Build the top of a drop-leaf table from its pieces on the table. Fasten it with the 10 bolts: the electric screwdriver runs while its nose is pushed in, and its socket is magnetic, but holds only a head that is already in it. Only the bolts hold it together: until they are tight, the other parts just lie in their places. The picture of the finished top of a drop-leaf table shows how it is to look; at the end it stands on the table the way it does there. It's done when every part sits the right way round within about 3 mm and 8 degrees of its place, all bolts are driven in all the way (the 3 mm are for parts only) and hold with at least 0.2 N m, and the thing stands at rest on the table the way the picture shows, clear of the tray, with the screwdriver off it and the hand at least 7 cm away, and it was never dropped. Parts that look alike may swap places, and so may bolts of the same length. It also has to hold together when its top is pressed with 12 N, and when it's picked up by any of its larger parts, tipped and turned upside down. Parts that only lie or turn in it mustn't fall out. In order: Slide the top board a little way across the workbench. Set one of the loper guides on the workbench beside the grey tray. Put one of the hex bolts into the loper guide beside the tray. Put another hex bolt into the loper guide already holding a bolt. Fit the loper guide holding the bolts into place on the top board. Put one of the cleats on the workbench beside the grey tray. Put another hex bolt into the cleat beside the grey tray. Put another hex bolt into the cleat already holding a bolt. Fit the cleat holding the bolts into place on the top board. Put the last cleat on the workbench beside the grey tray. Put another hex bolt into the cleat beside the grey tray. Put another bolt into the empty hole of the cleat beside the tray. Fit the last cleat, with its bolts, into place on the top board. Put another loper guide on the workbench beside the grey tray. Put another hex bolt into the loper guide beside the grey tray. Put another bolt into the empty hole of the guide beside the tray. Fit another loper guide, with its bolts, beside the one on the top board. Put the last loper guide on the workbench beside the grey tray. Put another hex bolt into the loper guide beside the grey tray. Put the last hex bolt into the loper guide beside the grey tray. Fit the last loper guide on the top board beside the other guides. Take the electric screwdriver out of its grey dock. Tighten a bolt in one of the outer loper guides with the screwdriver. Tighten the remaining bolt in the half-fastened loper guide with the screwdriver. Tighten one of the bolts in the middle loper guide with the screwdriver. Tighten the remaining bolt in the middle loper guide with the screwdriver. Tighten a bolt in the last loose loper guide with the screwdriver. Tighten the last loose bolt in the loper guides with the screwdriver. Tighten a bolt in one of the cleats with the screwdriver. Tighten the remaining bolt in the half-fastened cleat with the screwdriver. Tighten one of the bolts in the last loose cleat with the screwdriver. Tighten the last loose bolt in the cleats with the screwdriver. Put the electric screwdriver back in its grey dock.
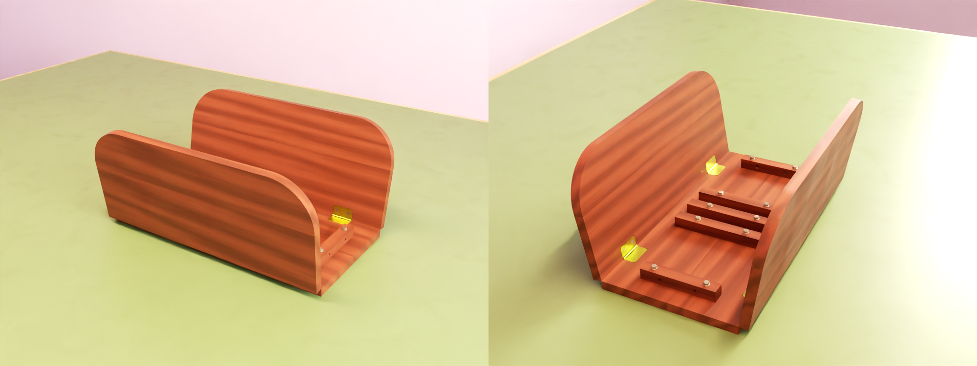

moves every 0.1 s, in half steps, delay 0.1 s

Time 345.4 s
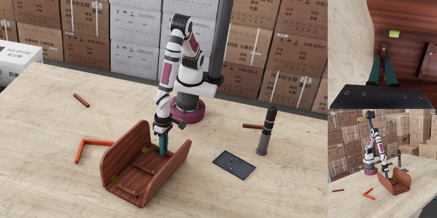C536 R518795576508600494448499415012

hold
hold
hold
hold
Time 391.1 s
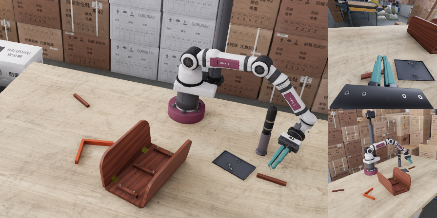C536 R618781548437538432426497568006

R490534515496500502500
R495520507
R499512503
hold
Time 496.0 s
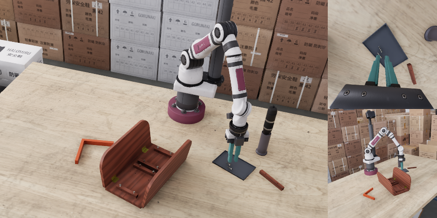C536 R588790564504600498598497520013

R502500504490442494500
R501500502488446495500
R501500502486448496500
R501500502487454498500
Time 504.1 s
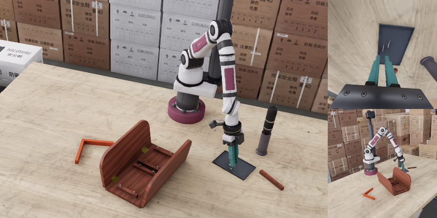C536 R589789560519597486564499577013

R498500501515546503500
R499500503515552503500
R498498501515554503500
R498500501514556506500
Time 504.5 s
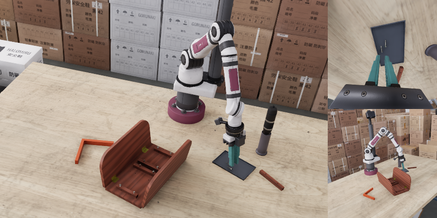C536 R589790560513599491584494553013

R498500501515558508500
R499500503514558509500
R499498503511558508500
R496500502510560510500
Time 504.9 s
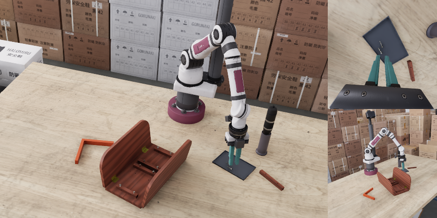C536 R588789560506600498599495515013

R496500502510560510500
R498500501508560511500
R499500503507560512500
R499500503508560514500
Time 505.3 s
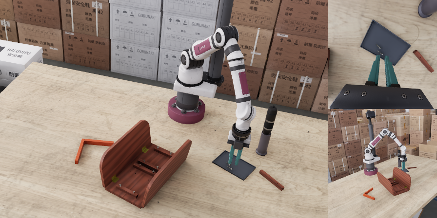C536 R587789560498600504596503472013

R499500503506560515500
R496500502504560516500
R496500502502560517500
R498500501503560519500
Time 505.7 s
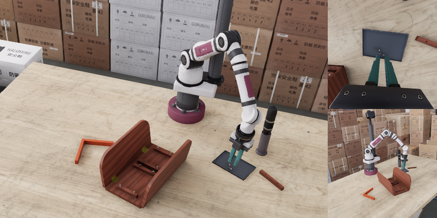C536 R586789560490599511574514435013

R498500501501560520500
R498500501500560521500
R497500504498560522500
R497500504496560522500
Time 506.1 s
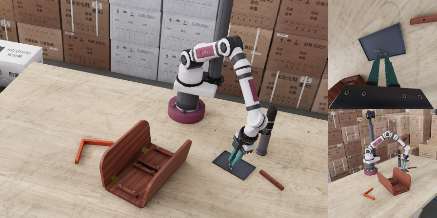C536 R585789560482597518537523410013

R496500502495558525500
R498500501494558526500
R498500501494558526500
R498500501492556527500
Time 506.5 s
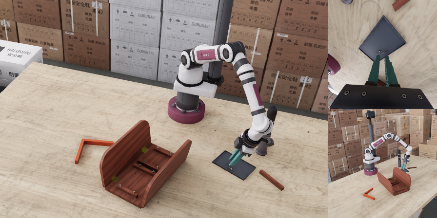C536 R584789561474594524492523403013

R498500501492554527500
R498500501490552528500
R496500502491546525500
R499500503491538521500
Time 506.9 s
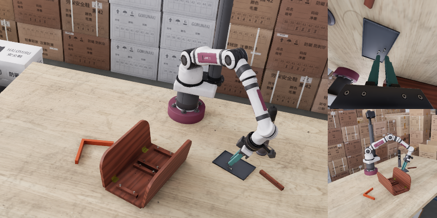C536 R584789562467589530451512413013

R498500501494528514500
R500500500496516509500
R498500501498508505500
R500500500
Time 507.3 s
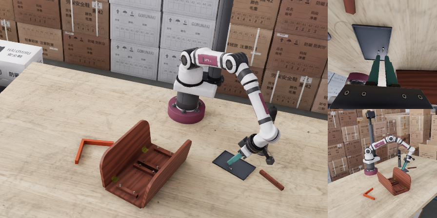C536 R583789562464587534433501425013

hold
hold
hold
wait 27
R500500500501496497500
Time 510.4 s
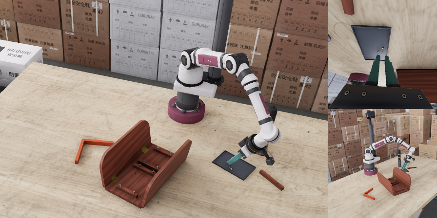C536 R583789562463587534432500426013

R501500502503488494500
R501500502506474486500
R501500502508460477500
R501500502510450472500
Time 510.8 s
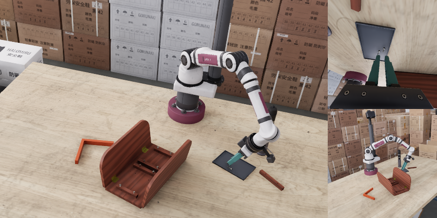C536 R583789562465588532443507418013

R503500501510444472500
R503500501510440472500
R501500502510440472500
R501500502508440473500
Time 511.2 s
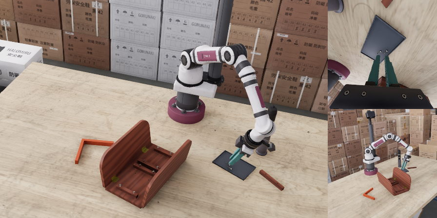C536 R584789562472593525483521404013

R501500502506440474500
R503500501505440475500
R503498501504438478500
R504500503504438478500
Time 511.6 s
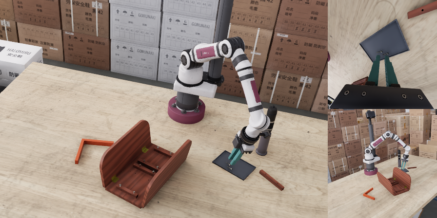C536 R585790562480596519530524408013

R502500504502438478500
R501500502500438479500
R501500502499438482500
R503500501498436483500
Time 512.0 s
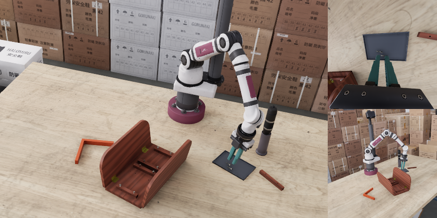C536 R586790563488598512570517431013

R503500501496436484500
R502500504496436484500
R502500504495438487500
R501500502493438488500
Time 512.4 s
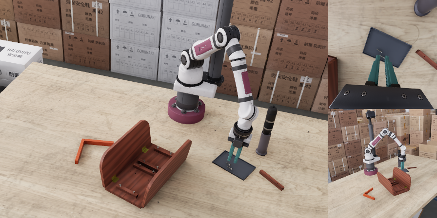C536 R587790563495600505595506469013

R501500502492436489500
R501500502492436489500
R503500501491438491500
R503500501489438492500
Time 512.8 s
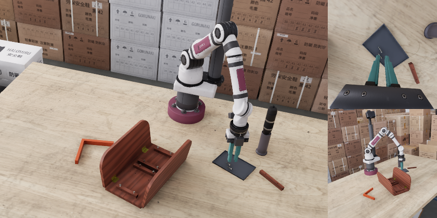C536 R587789564503600499599497514013

R504500503487440493500
R501500502487442493500
R501500502488442495500
R501500502486448496500
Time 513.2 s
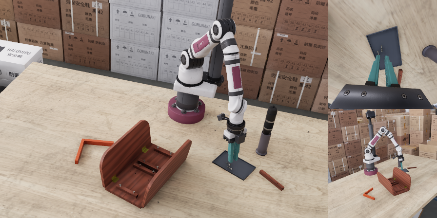C536 R588790565510599493584496554013

R501500502487458498500
R501500502492470498500
R500500500496482500500
R500500500497490499500
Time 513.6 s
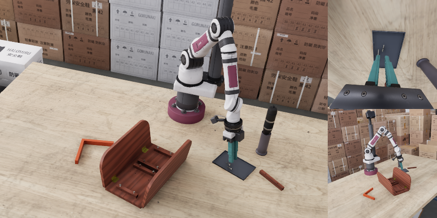C536 R588789565514598489566499575013

hold
hold
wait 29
R501500497
R501500493499500498500
